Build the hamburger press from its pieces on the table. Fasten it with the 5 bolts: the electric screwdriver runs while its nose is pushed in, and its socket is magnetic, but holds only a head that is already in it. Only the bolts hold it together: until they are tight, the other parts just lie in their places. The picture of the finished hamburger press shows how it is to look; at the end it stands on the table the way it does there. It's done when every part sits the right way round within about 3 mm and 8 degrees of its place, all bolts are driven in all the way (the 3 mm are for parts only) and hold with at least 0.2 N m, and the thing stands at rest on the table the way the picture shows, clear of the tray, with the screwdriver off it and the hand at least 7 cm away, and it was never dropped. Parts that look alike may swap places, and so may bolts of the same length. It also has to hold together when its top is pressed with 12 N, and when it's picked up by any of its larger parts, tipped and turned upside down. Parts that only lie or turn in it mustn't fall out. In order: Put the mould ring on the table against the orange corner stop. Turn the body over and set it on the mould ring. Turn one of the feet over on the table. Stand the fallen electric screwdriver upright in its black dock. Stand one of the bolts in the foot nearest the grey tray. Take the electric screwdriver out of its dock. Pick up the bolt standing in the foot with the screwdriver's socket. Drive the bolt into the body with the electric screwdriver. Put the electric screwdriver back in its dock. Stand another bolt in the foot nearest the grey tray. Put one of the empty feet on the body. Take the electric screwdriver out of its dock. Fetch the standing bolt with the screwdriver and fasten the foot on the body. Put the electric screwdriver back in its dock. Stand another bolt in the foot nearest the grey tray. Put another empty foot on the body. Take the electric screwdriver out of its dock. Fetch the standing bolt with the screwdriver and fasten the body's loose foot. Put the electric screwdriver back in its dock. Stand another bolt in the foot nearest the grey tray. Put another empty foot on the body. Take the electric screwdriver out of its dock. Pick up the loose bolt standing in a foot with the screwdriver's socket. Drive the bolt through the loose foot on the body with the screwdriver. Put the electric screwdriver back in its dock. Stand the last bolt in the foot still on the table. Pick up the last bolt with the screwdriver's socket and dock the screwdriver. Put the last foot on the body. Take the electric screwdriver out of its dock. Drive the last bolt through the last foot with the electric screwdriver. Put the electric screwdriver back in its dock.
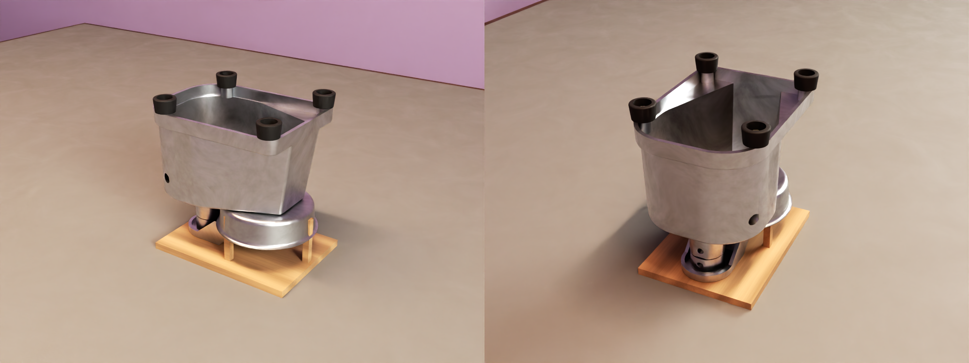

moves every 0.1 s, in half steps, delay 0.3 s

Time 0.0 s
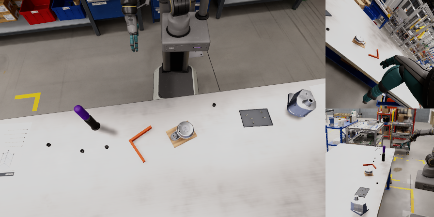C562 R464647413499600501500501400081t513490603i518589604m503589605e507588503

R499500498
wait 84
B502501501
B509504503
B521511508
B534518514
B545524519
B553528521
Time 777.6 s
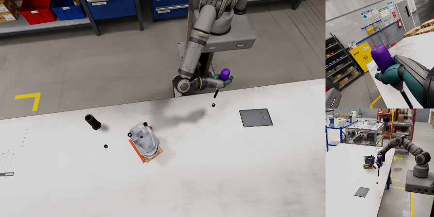C562 R565666374562526574577500436000t513542602i517566606m503544604e544606410

R504514498
hold
hold
hold
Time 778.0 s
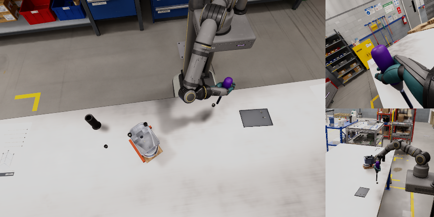C562 R570675372558526577580500440000t513542602i517566606m503544604e545615406

hold
hold
R500498500
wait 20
R496500500
R492502502
R488504502499500498500
R483506502501500497500
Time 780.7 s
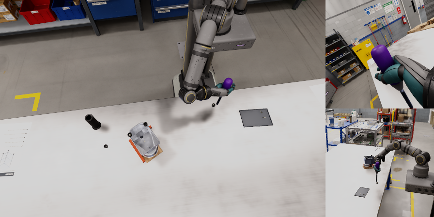C562 R570676372558527577580500440000t513542602i517566606m503544604e545615406

R480508502
R480508502
R485508501
R489506501500500500500
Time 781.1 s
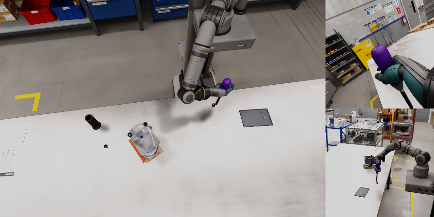C562 R568677372558526577580500440000t513542602i517566606m503544604e544617406

hold
hold
R500500500
hold
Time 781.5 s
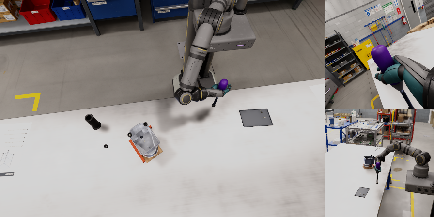C562 R566678372558525577580500440000t513542602i517566606m503544604e543619406

hold
hold
hold
hold
hold
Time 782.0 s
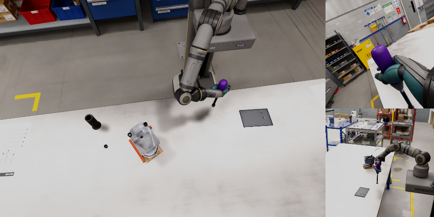C562 R565679372558525577580500440000t513542602i517566606m503544604e543620406

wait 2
R501498502
hold
R499500503
Rt499507497
R498502501
R500502500
R500502500t500507497
R500502500
R500504500
